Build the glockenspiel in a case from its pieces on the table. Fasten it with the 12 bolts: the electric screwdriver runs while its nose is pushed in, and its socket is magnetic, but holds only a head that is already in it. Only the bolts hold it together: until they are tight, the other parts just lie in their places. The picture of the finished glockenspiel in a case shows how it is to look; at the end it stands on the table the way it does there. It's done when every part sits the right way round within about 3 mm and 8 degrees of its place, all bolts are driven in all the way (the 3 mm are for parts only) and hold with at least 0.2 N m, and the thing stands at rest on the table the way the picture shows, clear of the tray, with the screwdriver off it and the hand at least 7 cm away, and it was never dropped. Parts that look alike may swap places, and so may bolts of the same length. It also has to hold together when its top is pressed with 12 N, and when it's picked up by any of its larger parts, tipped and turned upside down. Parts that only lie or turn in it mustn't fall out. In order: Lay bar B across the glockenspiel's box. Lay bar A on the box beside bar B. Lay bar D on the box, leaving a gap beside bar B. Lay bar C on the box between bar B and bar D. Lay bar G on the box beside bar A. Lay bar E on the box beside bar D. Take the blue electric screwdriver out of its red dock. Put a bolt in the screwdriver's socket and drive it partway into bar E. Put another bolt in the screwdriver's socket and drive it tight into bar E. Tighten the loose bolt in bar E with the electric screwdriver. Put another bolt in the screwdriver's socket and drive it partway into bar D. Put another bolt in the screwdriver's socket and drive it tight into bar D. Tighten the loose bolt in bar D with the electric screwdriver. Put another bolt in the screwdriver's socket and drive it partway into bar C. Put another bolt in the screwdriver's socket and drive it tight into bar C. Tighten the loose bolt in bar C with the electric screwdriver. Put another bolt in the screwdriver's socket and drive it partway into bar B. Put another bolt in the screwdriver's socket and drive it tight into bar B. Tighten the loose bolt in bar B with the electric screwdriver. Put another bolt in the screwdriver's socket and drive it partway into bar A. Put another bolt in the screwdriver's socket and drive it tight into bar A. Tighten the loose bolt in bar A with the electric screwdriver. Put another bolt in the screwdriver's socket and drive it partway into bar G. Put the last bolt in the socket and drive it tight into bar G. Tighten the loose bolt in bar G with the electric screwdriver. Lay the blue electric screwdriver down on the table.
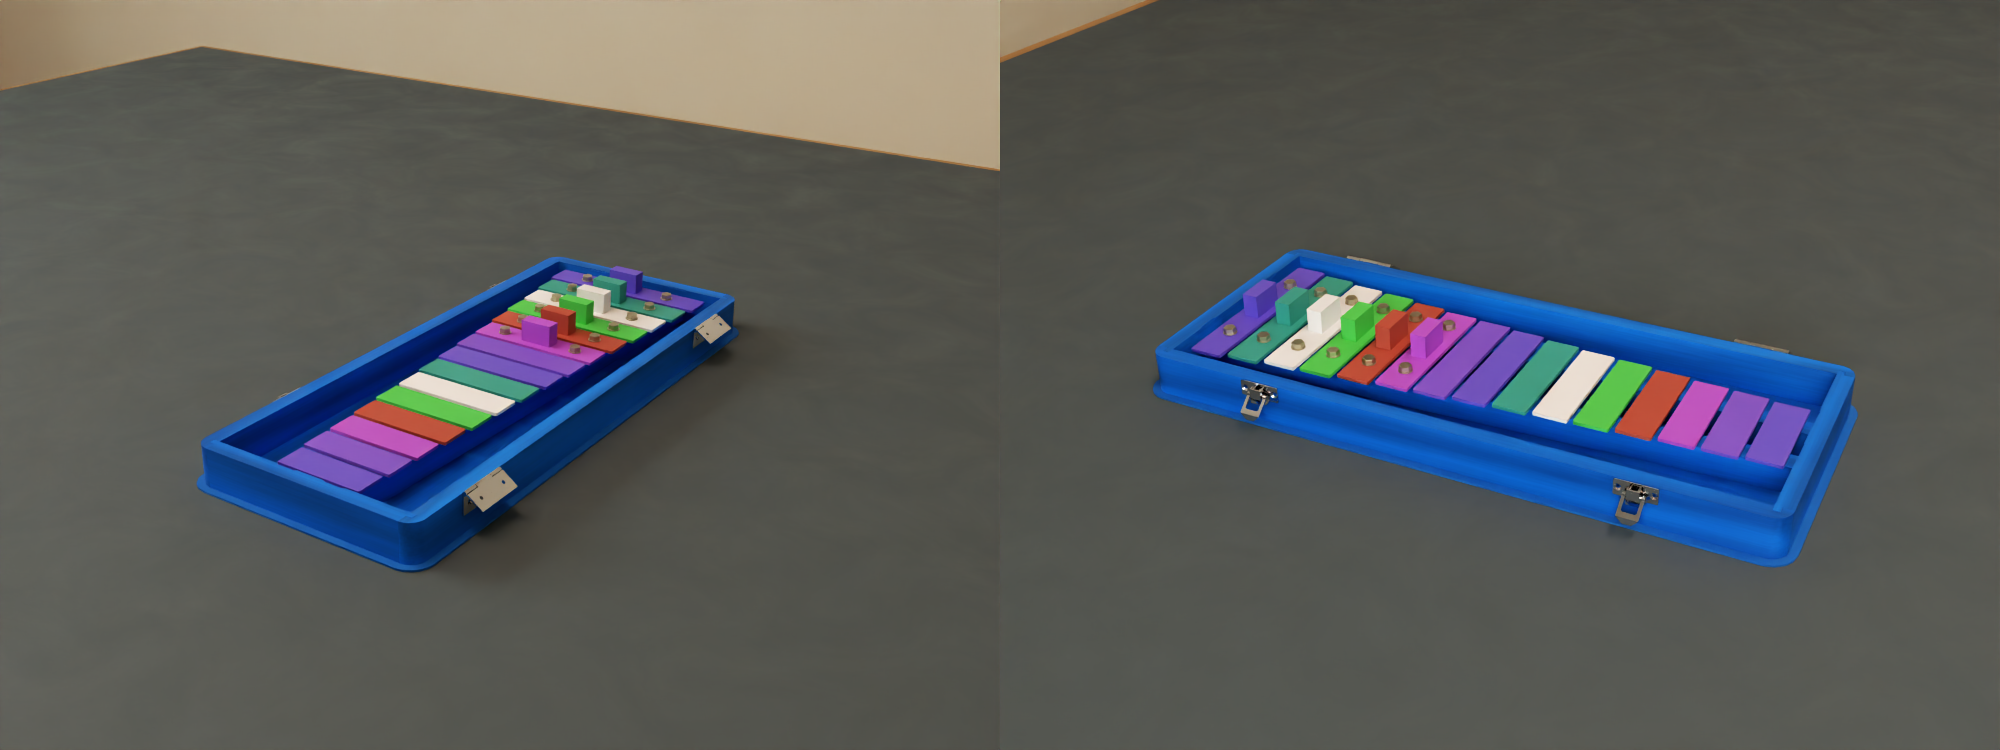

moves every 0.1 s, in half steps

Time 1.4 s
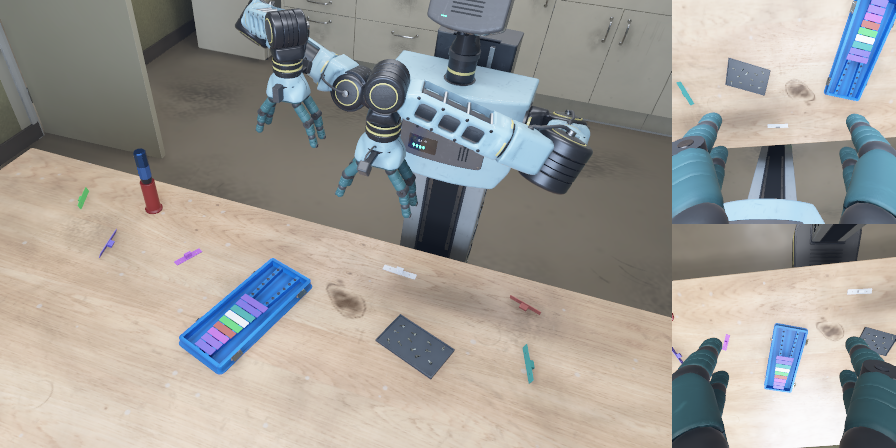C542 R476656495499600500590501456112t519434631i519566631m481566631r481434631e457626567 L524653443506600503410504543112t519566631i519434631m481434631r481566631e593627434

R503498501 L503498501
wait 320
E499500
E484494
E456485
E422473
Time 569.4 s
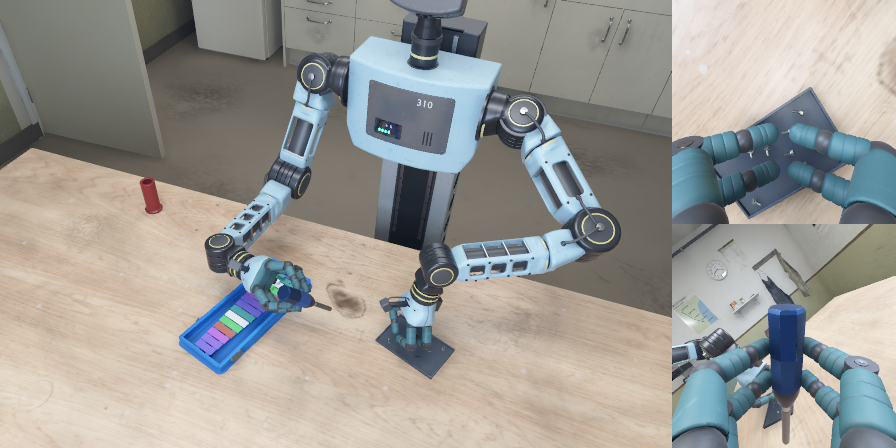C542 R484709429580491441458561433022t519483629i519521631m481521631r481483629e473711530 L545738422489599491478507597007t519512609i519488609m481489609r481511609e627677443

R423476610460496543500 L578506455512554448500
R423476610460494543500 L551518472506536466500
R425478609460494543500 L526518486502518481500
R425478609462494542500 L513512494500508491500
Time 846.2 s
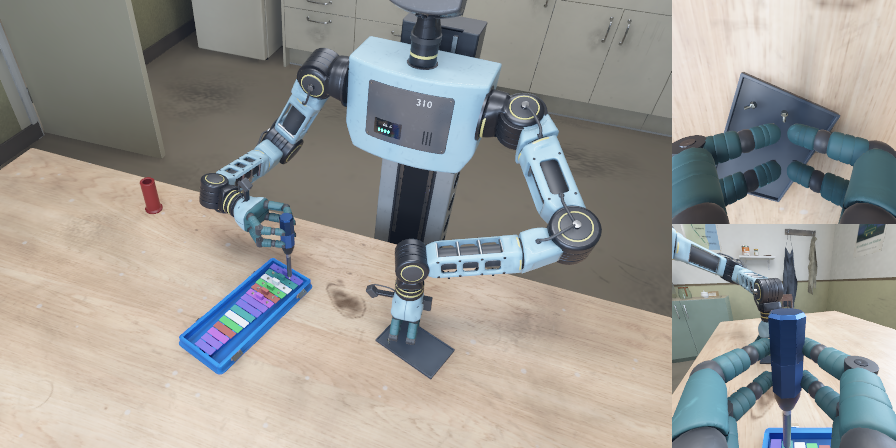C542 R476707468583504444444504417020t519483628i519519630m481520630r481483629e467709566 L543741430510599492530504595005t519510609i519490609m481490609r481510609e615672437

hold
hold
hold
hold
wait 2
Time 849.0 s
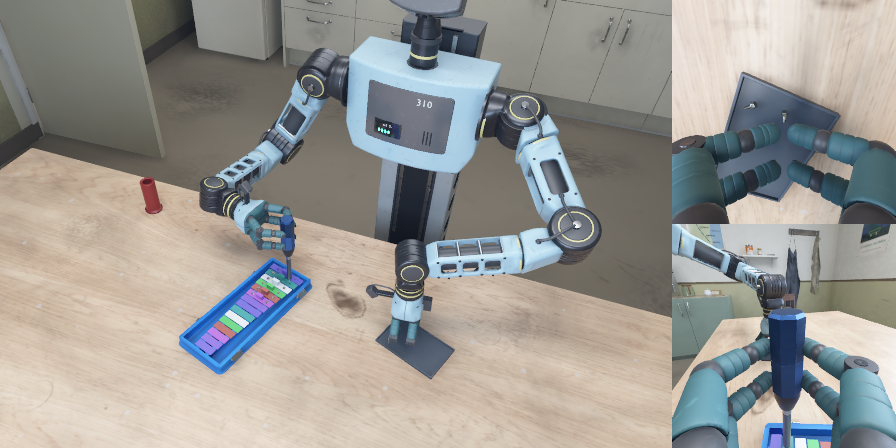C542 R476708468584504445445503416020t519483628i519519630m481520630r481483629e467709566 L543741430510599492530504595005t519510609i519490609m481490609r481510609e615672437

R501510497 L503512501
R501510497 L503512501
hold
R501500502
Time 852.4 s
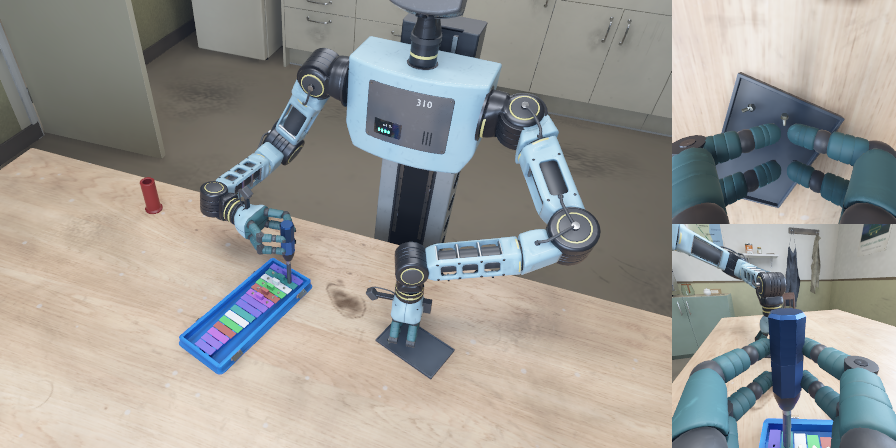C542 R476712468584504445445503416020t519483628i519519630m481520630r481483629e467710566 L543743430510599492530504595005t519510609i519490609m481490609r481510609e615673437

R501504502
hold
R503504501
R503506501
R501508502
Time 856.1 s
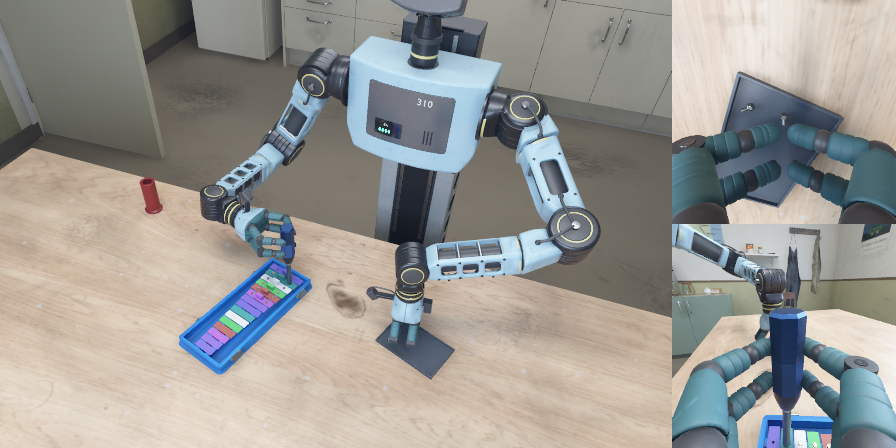C542 R476714468584504446446503416020t519484628i519520631m481520631r481483629e468710565 L543743430510599492530504595005t519510609i519490609m481490609r481510609e615673437

hold
hold
hold
hold
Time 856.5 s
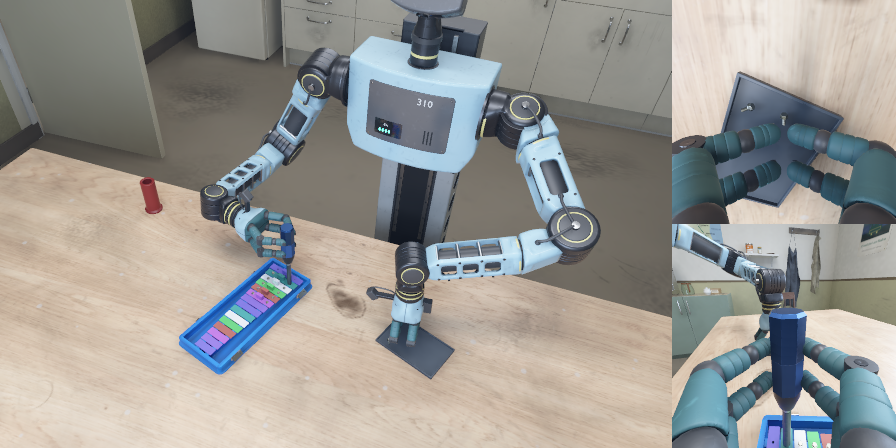C542 R476714468584504445445503416020t519483628i519520631m481520631r481483629e468710565 L543743430510599492530504595005t519510609i519490609m481490609r481510609e615673437

hold
hold
Re509504496
hold
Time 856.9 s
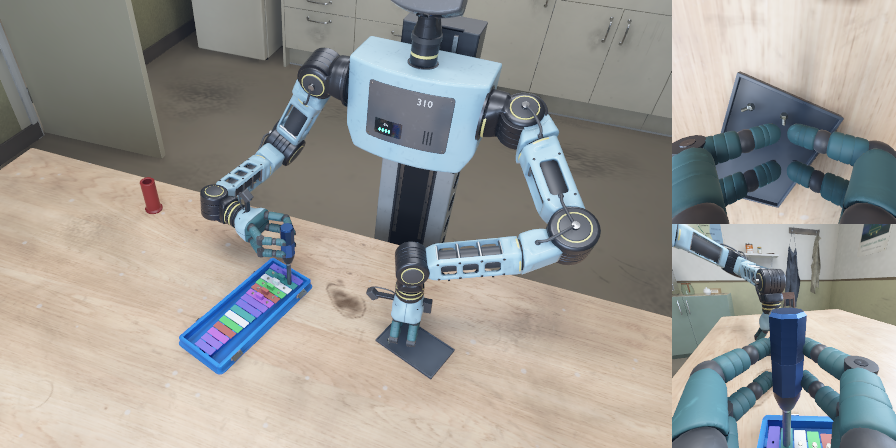C542 R476714468584504445445503416020t519483628i519520631m481520631r481483629e468710565 L543743430510599492530504595005t519510609i519490609m481490609r481510609e615673437

hold
Ri500462477
hold
hold
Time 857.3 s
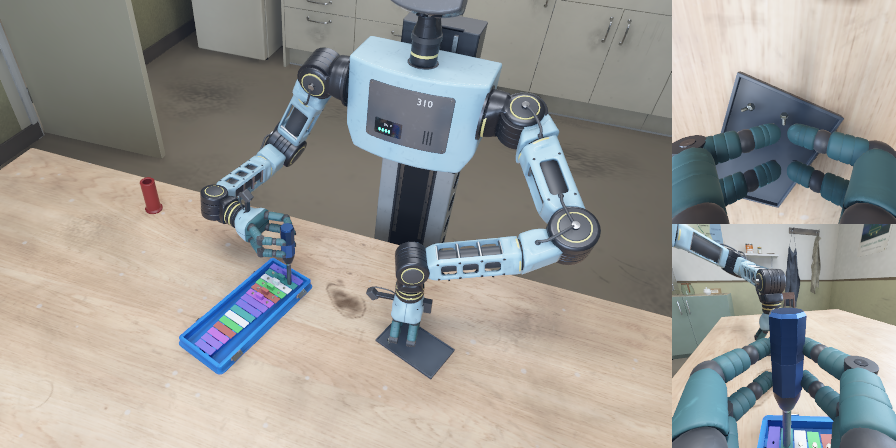C542 R476714468584504445445503416020t519483628i519520631m481520630r481483629e469711565 L543743430510599492530504595005t519510609i519490609m481490609r481510609e615673437

hold
hold
hold
hold
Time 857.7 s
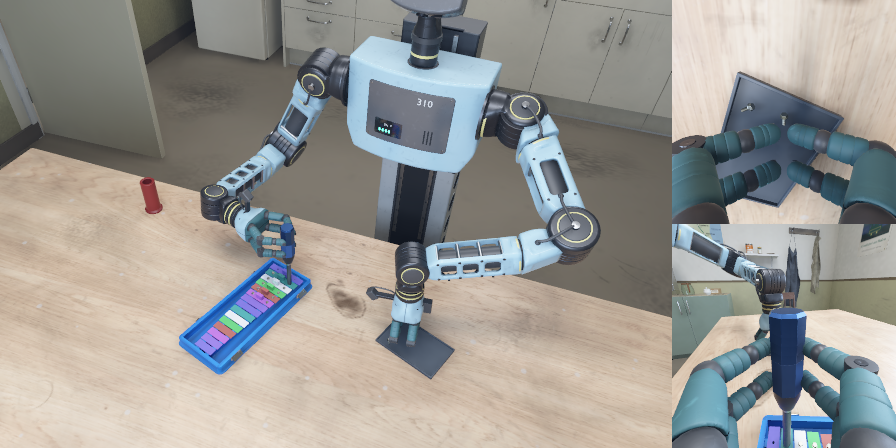C542 R476714468584504445445503416020t519483628i519520631m481520630r481483629e469711565 L543743430510599492530504595005t519510609i519490609m481490609r481510609e615673437

hold
hold
hold
hold
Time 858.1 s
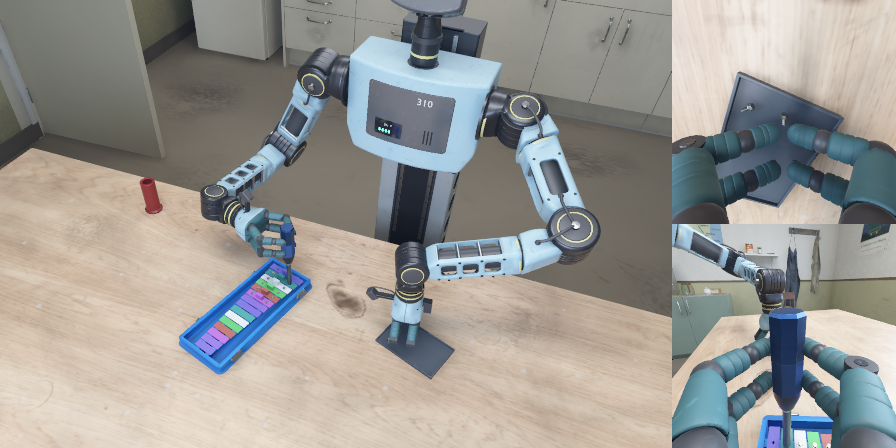C542 R476714468584504445445503416020t519483628i519520631m481520630r481483629e469711565 L543743430510599492530504595005t519510609i519490609m481490609r481510609e615673437

hold
R501502502
R501494502
R495482504
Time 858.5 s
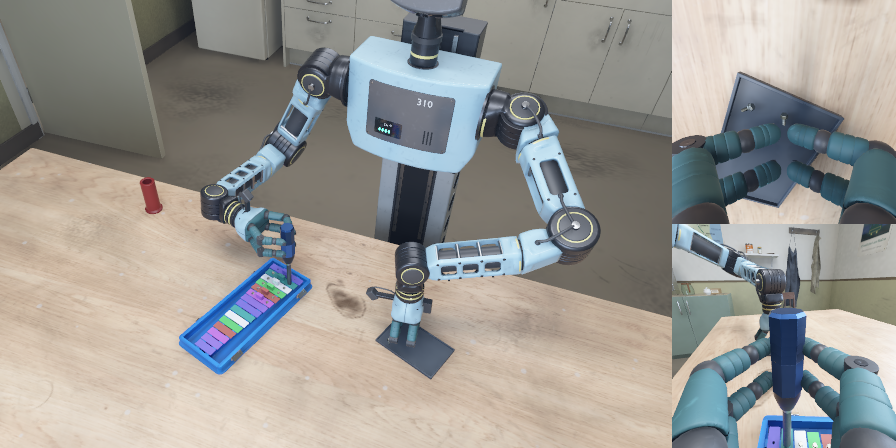C542 R476714468584504445445503416020t519483628i519520631m481520631r481483629e469711565 L543743430510599492530504595005t519510609i519490609m481490609r481510609e615673437

R486472513
R470468525498500501500
R451470542
R446486545
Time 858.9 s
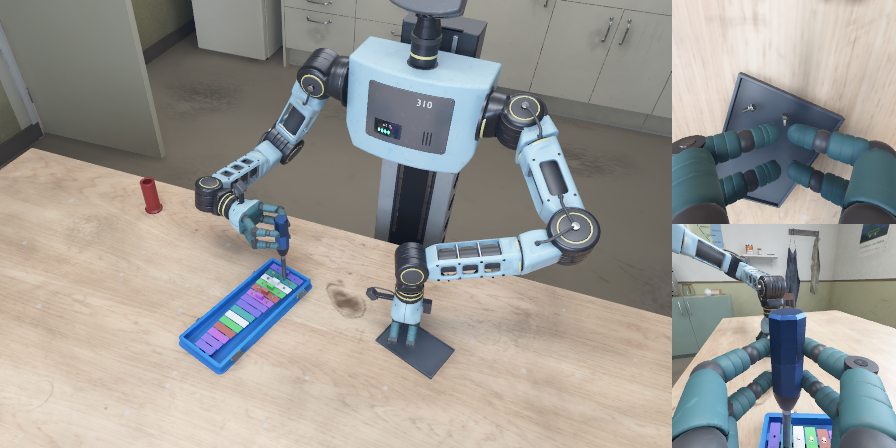C542 R471709471584504445445503416020t519483628i519519631m481520630r481483629e467709567 L543743430510599492530504595005t519510609i519490609m481490609r481510609e615673437

R457502535
R474512521
hold
hold
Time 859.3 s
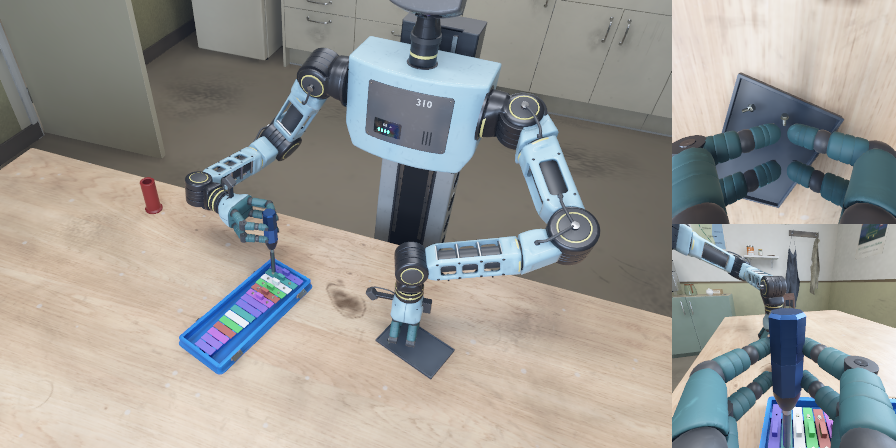C542 R466710475584504445445503416020t519483628i519519631m481520630r481483629e465708568 L543743430510599492530504595005t519510609i519490609m481490609r481510609e615673437

hold
hold
R501498502
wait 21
R502498504
R502500504
R502502504
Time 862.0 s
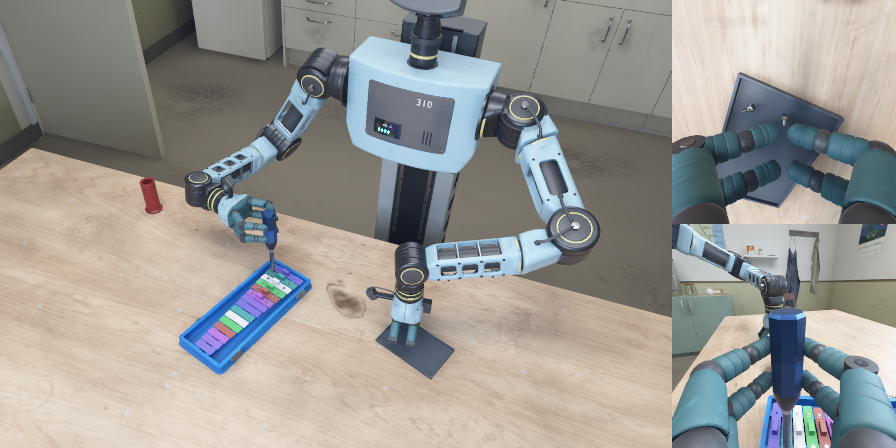C542 R465711476584504445445503416020t519483628i519519631m481520630r481483629e465708568 L543743430510599492530504595005t519510609i519490609m481490609r481510609e615673437

R501504502
R501504502
R501504502
R503504501
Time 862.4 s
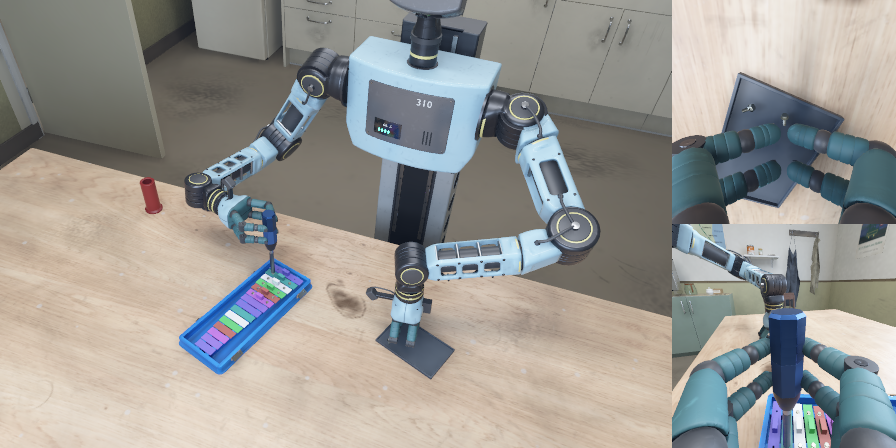C542 R465711476584504445445503416020t519483628i519519631m481520630r481483629e465708568 L543743430510599492530504595005t519510609i519490609m481490609r481510609e615673437

R503504501
R503504501
R501506502
R501506502
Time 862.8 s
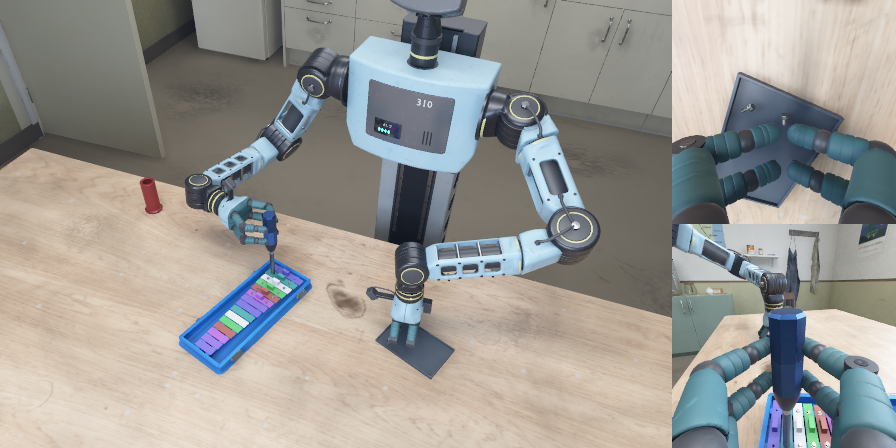C542 R465712476584504445445502416020t519483628i519519631m481520630r481483629e465708568 L543743430510599492530504595005t519510609i519490609m481490609r481510609e615673437

hold
R503506501
R503506501
R501506502
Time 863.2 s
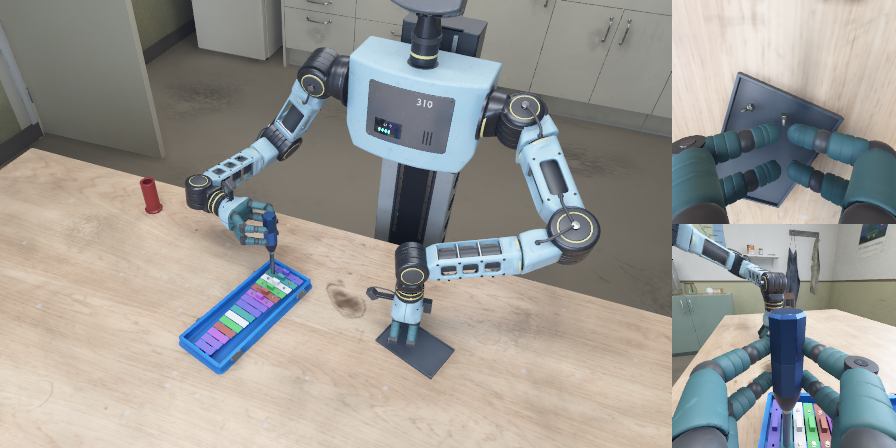C542 R465713476584504445445502416020t519483628i519519631m481520630r481483629e466708568 L543743430510599492530504595005t519510609i519490609m481490609r481510609e615673437

R501506502
R501506502
hold
R501508502
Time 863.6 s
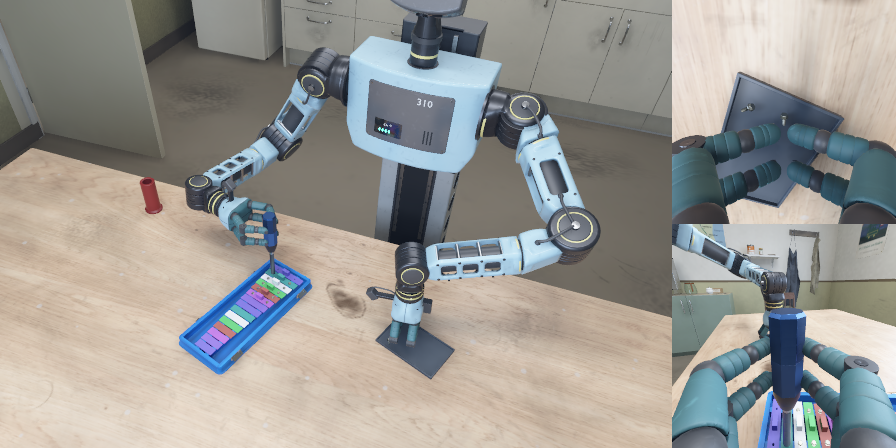C542 R465713476584504445445502416020t519483628i519519631m481520630r481483629e466708568 L543743430510599492530504595005t519510609i519490609m481490609r481510609e615673437

hold
hold
R503508501
hold
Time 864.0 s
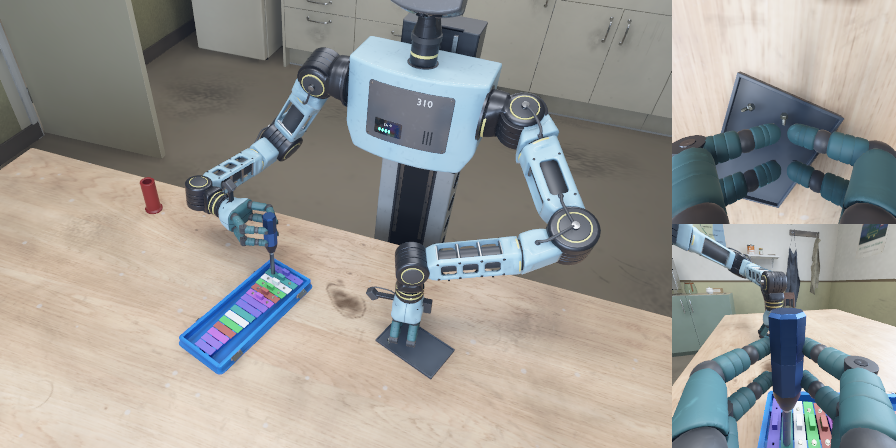C542 R465714476584504445445502416020t519483628i519519631m481520630r481483629e466708568 L543743430510599492530504595005t519510609i519490609m481490609r481510609e615673437

hold
R500508500
R500510500
hold
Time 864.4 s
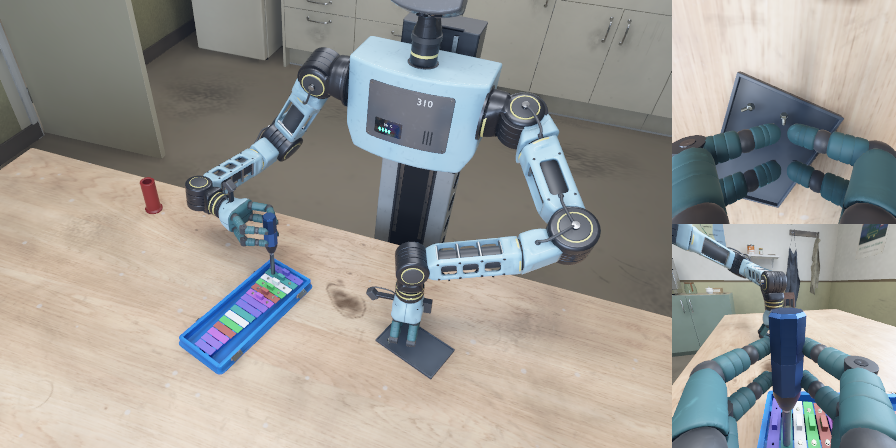C542 R465714476584504445445502416020t519483628i519519631m481520630r481483629e466708568 L543743430510599492530504595005t519510609i519490609m481490609r481510609e615673437

L500498500502500499500
hold
hold
hold
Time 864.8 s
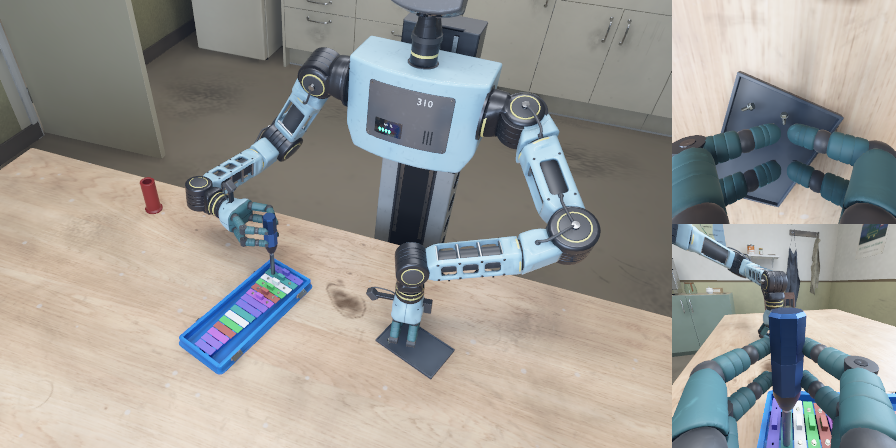C542 R465714476584504445445502416020t519483628i519519631m481520630r481483629e466708568 L543743430510599493530504595005t519510609i519490609m481490609r481510609e614673437

hold
hold
hold
hold
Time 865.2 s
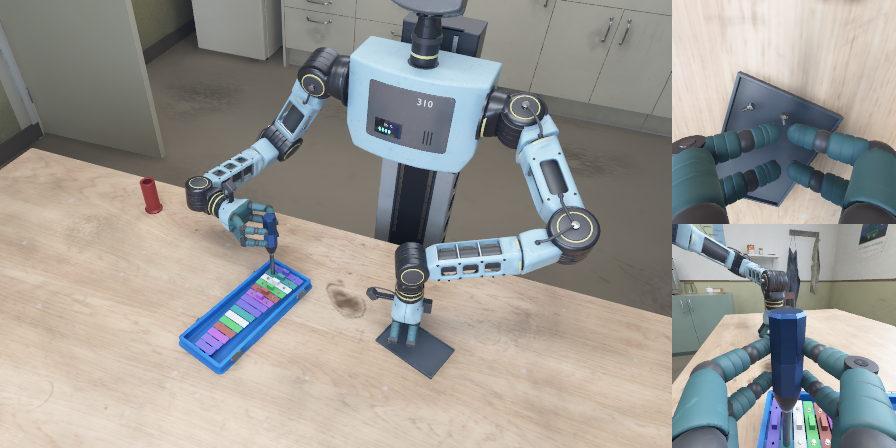C542 R465714476584504445445502416020t519483628i519519631m481520630r481483629e466708568 L543743430510599493530504595005t519510609i519490609m481490609r481510609e614673437

hold
hold
hold
hold
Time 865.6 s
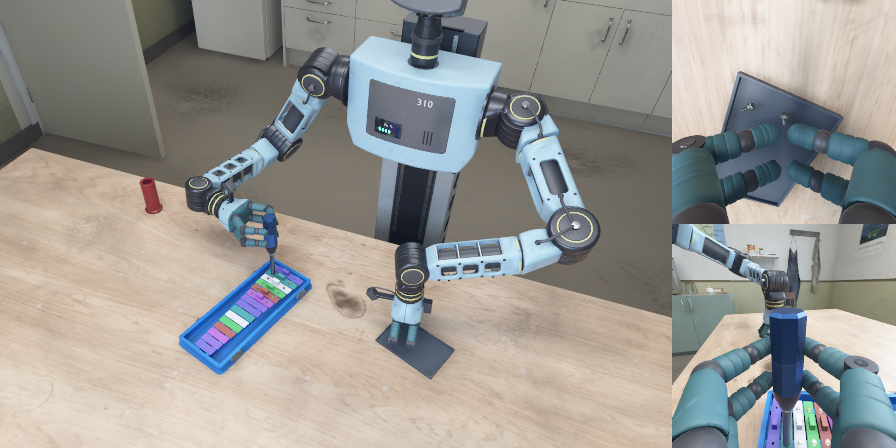C542 R465714476584504446446502416020t519484628i519520631m481521631r481483629e466708568 L543743430510599493530504595005t519510609i519490609m481490609r481510609e614673437

hold
hold
hold
Re514508491
hold
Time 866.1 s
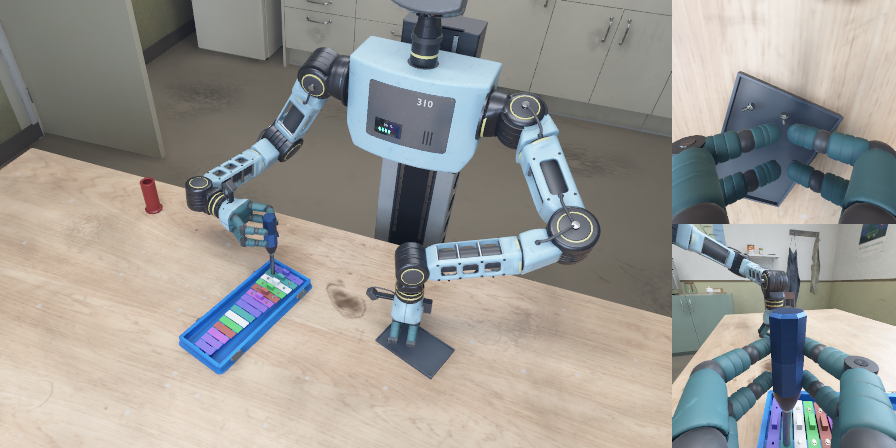C542 R465714476584504445445502416020t519483628i519520631m481521631r481483629e466709567 L543743430510599493530504595005t519510609i519490609m481490609r481510609e614673437

hold
hold
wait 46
R501504502 L498502501
R501498502 L498512501
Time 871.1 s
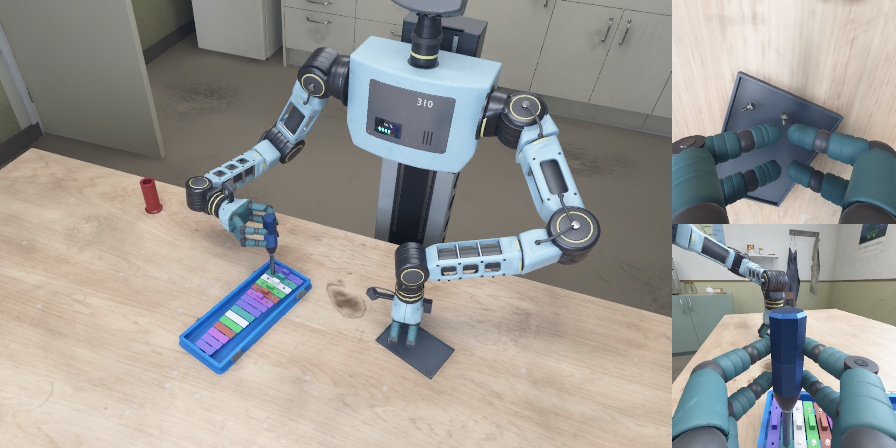C542 R465714476584504445445502416020t519483628i519520631m481520631r481483629e467709567 L543743430510599493530504595005t519510609i519490609m481490609r481510609e614673437

R501488502 L498520501
R501476502 L499520503
R501464502 L499514503
R501450502 L501508502
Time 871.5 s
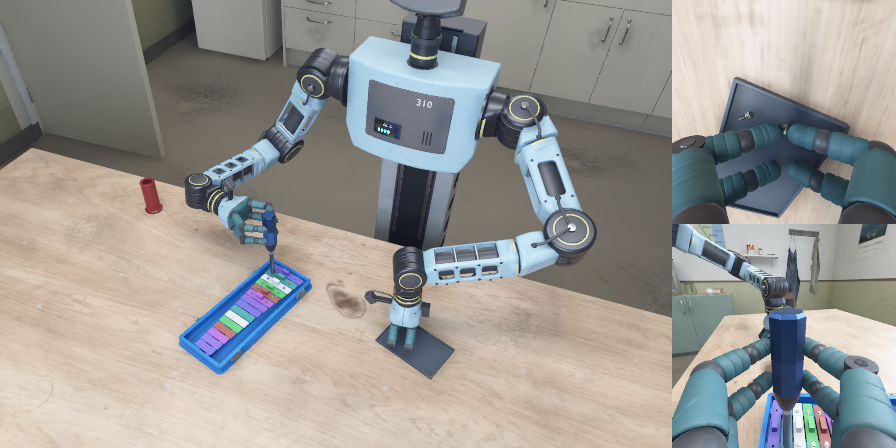C542 R465711476584504445445503416020t519483628i519520631m481520631r481483629e467709567 L543746430510599493530503595005t519510609i519490609m481490609r481510609e614674438

R503450503
R503462503
hold
Lt500501501
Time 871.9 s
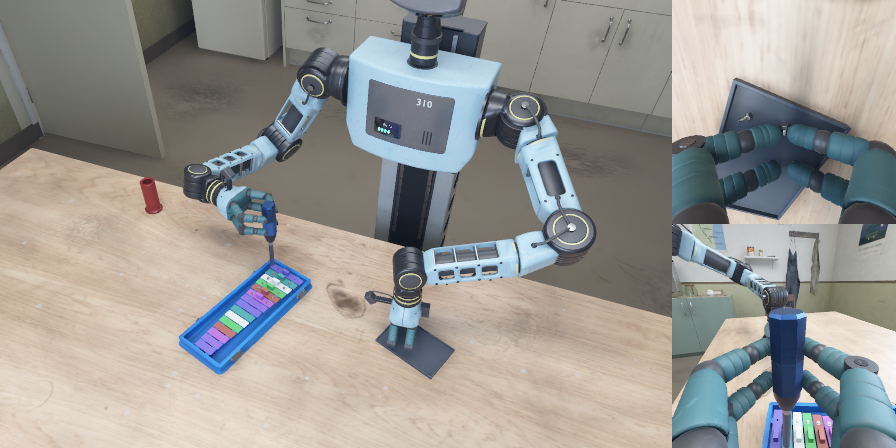C542 R465705476584504445445503416020t519483628i519520631m481520631r481483629e466708567 L543746430510599493530504595004t519510608i519490608m481490609r481510609e614674438

Li500499501
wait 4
Lt500501502i500499502
hold
Li500498502
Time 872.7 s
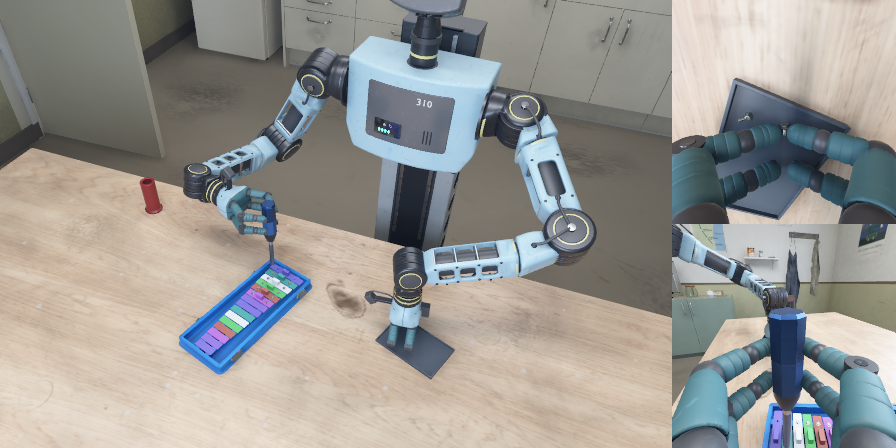C542 R465704476584504445445503416020t519483628i519520631m481520631r481483629e466708567 L543746430510599493530504595004t519510609i519490609m481490609r481510609e614674438

hold
Lt499502502
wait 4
Lt501503502
hold
hold
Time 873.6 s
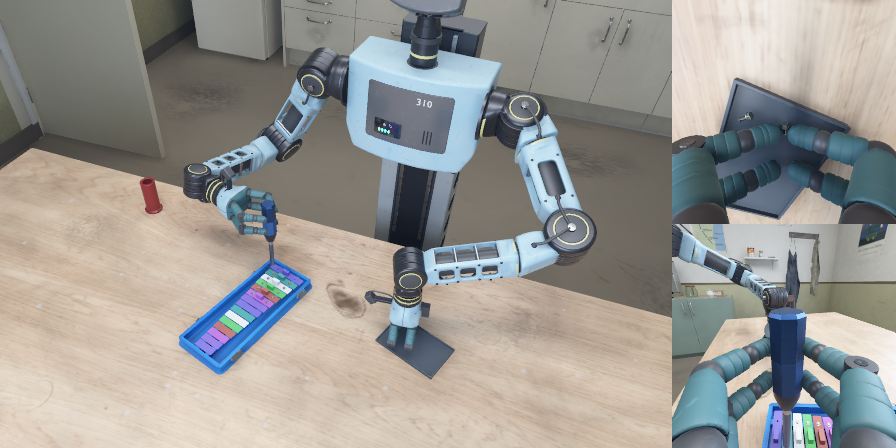C542 R465704476584504445445503416020t519483628i519520631m481520631r481483629e466708567 L543746430510599493530504595005t518511609i519490609m481490609r481510609e614674438

Lt501496500i500505500m500505500r500495500
Lt501495500
Li500505500m500505500r500495500
Lt500499500i500501500m500502499r500499499
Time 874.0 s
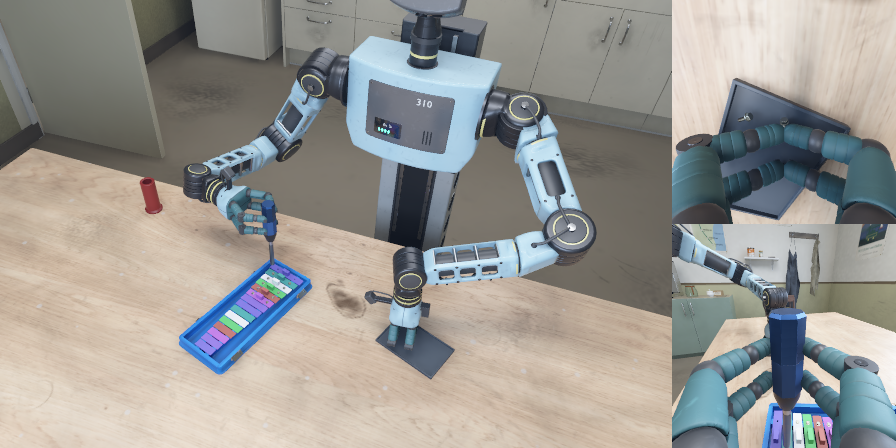C542 R465704476584504445445503416020t519483628i519520631m481520631r481483629e466708567 L543746430510599493530504595000t519506608i519494609m481494610r481507609e614674438

Lt500498498i500504497m500505496r500495496
Lt500498499i500503498m500505497r500495497
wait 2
Li500503498m500505497
Lt500498499i500504498m500505496r500495496
Li500505497m500506495r500494495
Lt500497498r500493495
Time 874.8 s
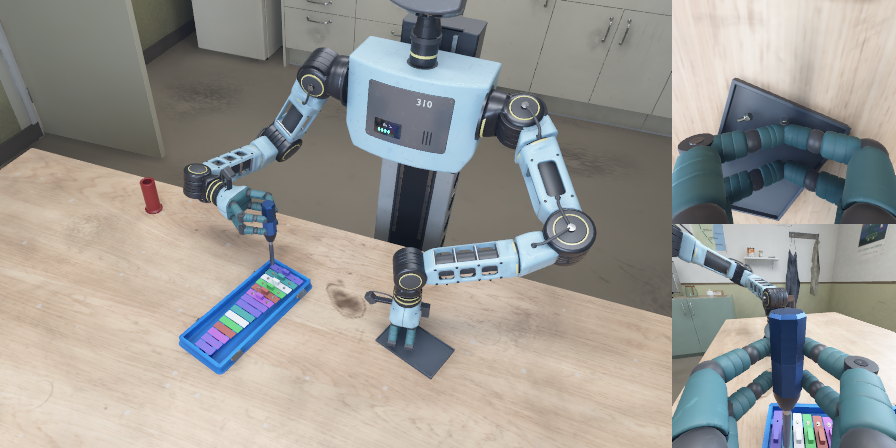C542 R465704476584504445445503416020t519483628i519520631m481520631r481483629e466708567 L543746430510599493530504595000t519505608i519495608m481495609r481506609e614674438

L503500501i500506496m500507495
Lt500496498r500492495
L503498501t500496497i500507495m500508494r500492494
L503496501
L503492501
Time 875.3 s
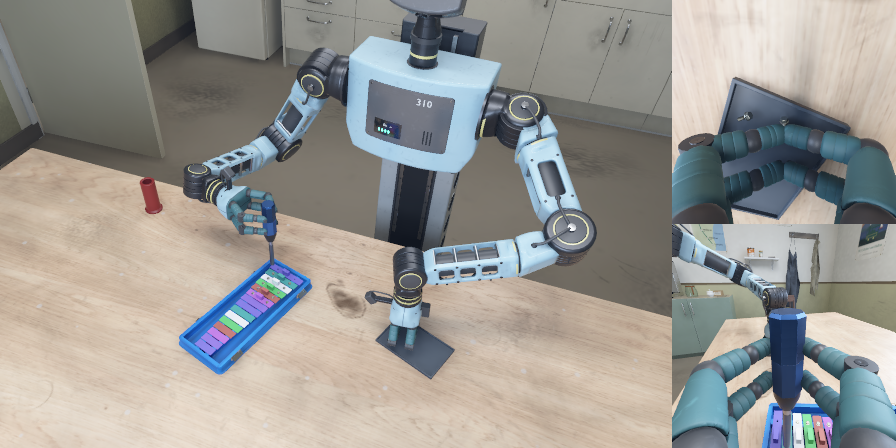C542 R465705476584504445445503416020t519483628i519520631m481520631r481483629e466708567 L543746430510599493530503595000t519505608i519495608m481495609r481506609e614674438

L501488502
L501486502
L501484502
L501484502
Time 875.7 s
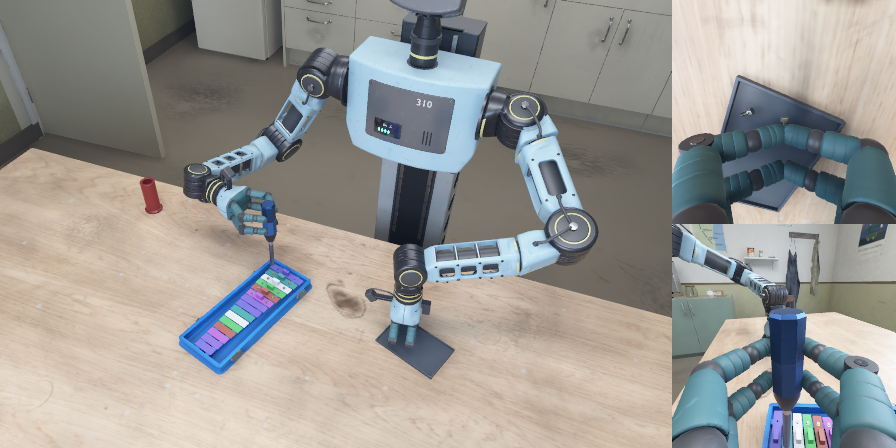C542 R465704476584504445445503416020t519483628i519520631m481520631r481483629e466708567 L543743430510599493530504595000t519505608i519495608m481495609r481506609e614673437

L501484502
L501488502
hold
hold
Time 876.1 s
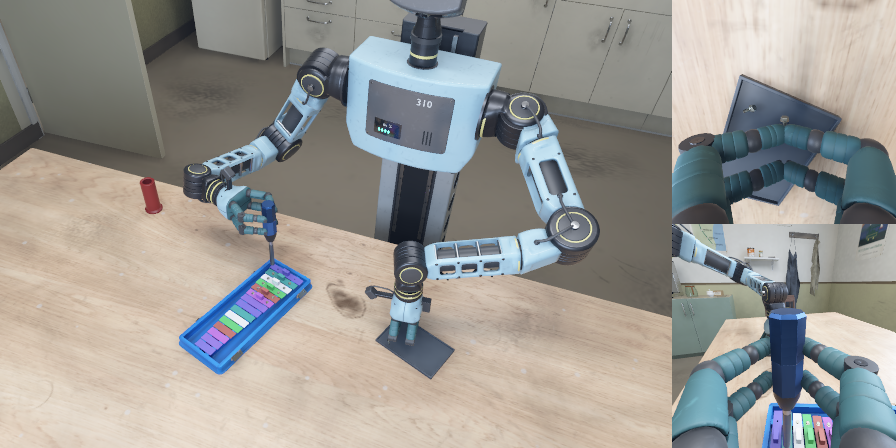C542 R465705476584504445445503416020t519483628i519520631m481520631r481483629e466708567 L543742430510599493530504595000t519505608i519495608m481495609r481506609e614673437

L503498501
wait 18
R507500490503500497500 L498486501499496503500
R513500472507500490500 L496468502501492506500
R523502445514502483500 L485464505502472519500
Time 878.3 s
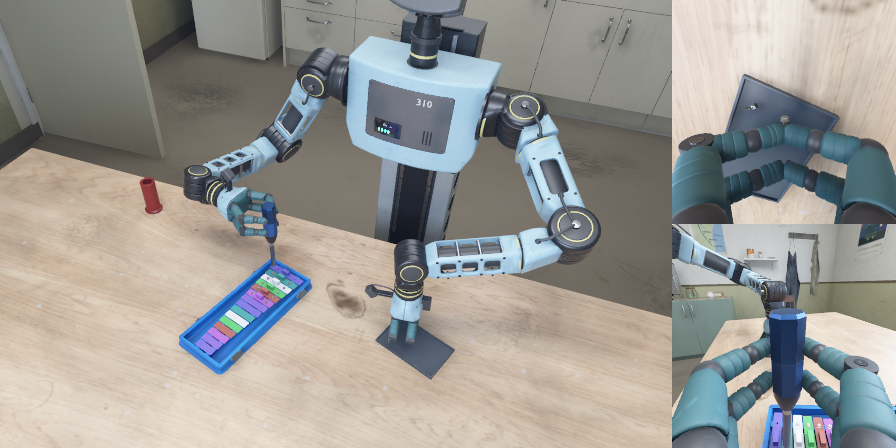C542 R466705474584503446445505416020t519483628i519520631m481520631r481483629e466709566 L543740430509599493529504596000t519505608i519495608m481495609r481506609e615672437

R535504422521502475500 L468478508505444535500
R542506404528504470500 L455496512503422549500
R548506394531504468500 L449506513498410558500
R550506389532504465500 L446510516491406561500
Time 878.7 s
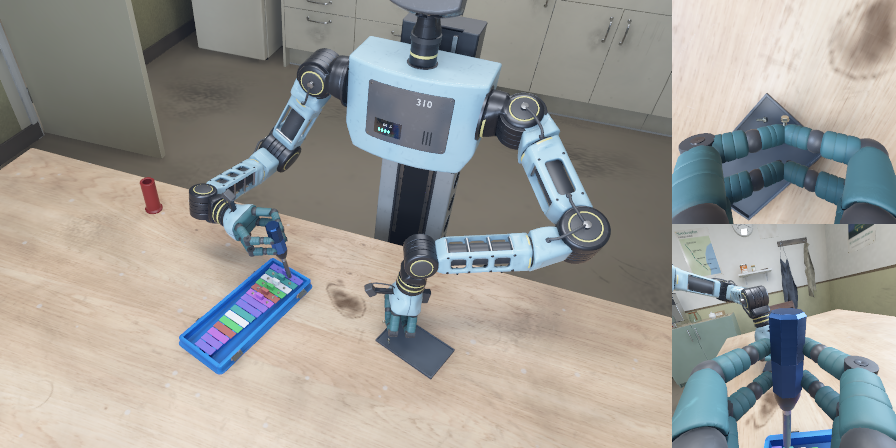C542 R473706460583497445447525419020t519483628i519520631m481521631r481483629e465711556 L538738431489599493490505599000t519505608i519495608m481495609r481506609e621674440

R549506387532504465500 L444510517484406560500
R549506387532504465500 L449508519480416553500
R548506385532504465500 L457506517480432542500
R548508385534504464500 L470502512483452530500
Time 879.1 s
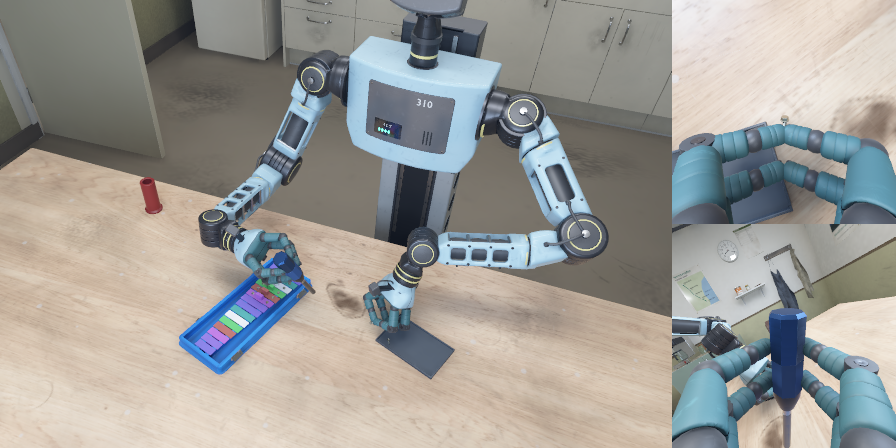C542 R481707442582491443454550426020t519483628i519520631m481521631r481483629e467711542 L531740434469591473443505582000t519505608i519496608m481495609r481506609e624682445

R549508387534504464500 L484500508
R549508387535504466500
R550508389533504467500
R552518408530504471500
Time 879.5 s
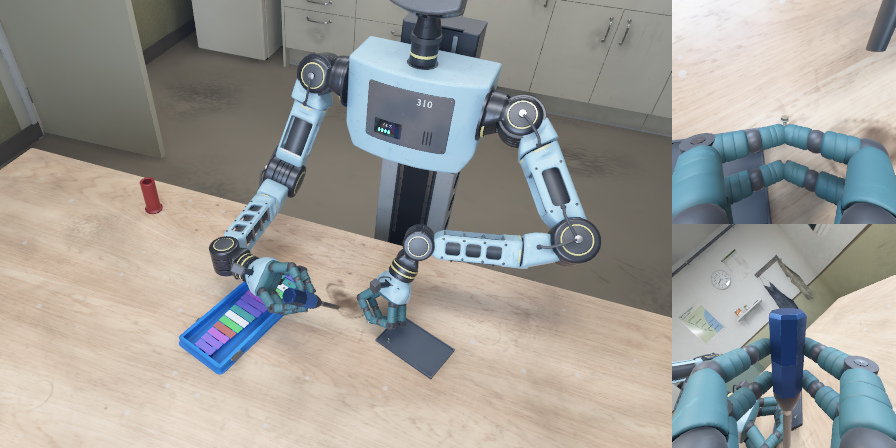C542 R489708423579486440466571438020t519483628i519520631m481521631r481483629e471709527 L529740435466587466434504575000t519505608i519496608m481495609r481506609e623686447

R550532437524504476500
R547542472
R537542499507502492500
R527534510
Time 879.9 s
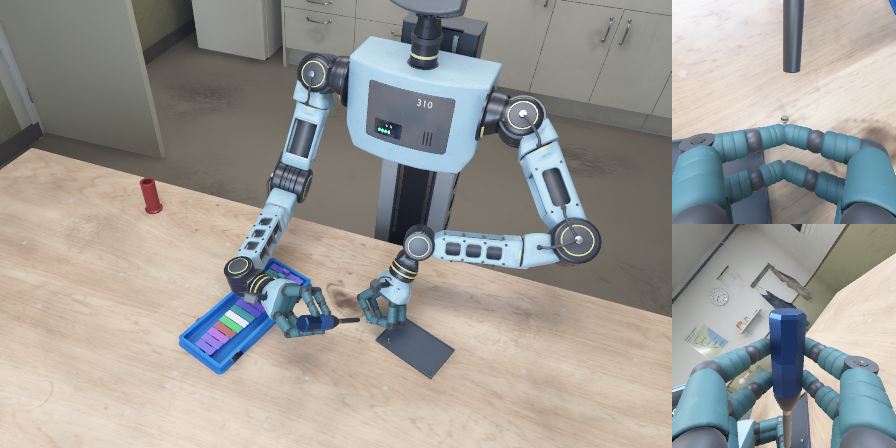C542 R497713415576483438474580446020t519483628i519520631m481521631r481483629e476708521 L529740435466587465434504575000t519505608i519496608m481495609r481506609e623686447

hold
hold
hold
hold
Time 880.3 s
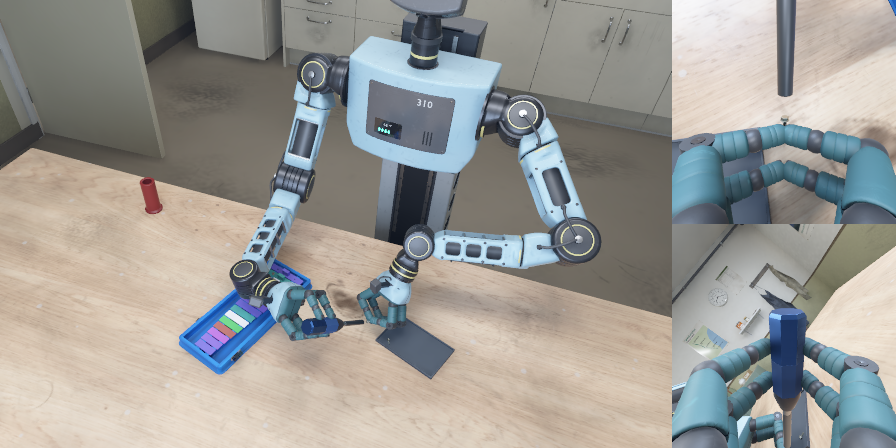C542 R499716416576484437474581447020t519483628i519520631m481521631r481483629e478709522 L529740435465587465434504575000t519505608i519496608m481495609r481506609e623686447

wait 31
R501498502499498498500 L498498501501500502500
R501498502497496497500 L497496499503502503500
R501498502496494495500 L495494498504504505500
R501498502493494494500 L495492498507504506500
